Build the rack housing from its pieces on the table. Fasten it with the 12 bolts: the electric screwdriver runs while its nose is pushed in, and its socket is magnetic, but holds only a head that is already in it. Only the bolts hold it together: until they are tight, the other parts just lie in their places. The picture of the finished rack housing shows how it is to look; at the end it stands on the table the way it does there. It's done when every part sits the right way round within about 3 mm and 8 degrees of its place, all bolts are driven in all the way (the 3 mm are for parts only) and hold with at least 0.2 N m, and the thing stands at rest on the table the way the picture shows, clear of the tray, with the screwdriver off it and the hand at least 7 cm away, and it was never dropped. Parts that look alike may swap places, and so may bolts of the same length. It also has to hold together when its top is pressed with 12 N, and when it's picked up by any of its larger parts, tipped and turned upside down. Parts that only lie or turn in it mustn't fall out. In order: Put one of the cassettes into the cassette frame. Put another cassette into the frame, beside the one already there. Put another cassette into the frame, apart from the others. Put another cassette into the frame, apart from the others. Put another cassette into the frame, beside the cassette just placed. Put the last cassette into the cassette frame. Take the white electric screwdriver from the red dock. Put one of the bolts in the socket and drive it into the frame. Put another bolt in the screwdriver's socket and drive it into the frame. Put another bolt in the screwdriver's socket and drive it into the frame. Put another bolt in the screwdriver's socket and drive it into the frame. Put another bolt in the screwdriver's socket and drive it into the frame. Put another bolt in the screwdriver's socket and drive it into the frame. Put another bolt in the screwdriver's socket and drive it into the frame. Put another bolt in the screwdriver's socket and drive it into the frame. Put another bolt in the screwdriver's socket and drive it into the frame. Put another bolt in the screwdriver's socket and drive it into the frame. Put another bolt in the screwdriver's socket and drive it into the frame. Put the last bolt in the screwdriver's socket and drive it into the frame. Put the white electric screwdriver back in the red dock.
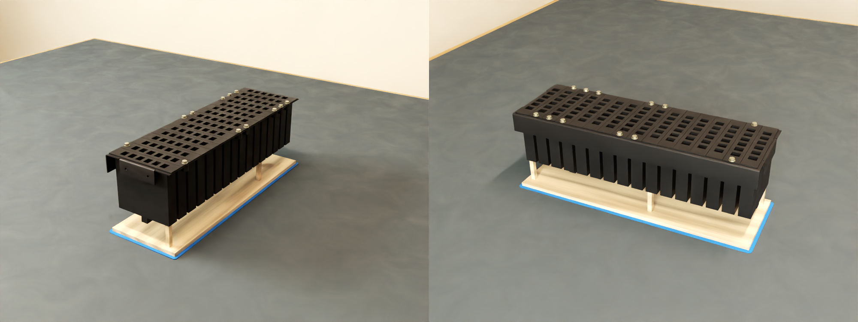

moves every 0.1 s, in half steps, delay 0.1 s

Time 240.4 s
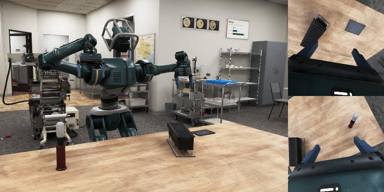C508 R431523577513587452404499473110e357504622 L566543669516596479582499557110e577508751

B495467485
R500500500 B495469486
B496471487
B497474488
B497477489
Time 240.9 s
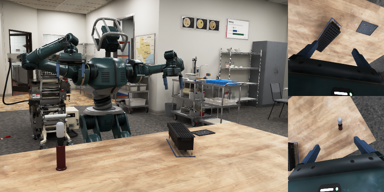C508 R407523570510587451402499479110e335504619 L547543654515596478585499552110e563508736

B497480491
B498483493
B498487494
B499491496
B499494498
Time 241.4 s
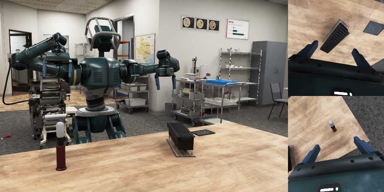C508 R392523567508587451402499482110e322504618 L535543646514596478587499549110e554508727

hold
hold
hold
hold
hold
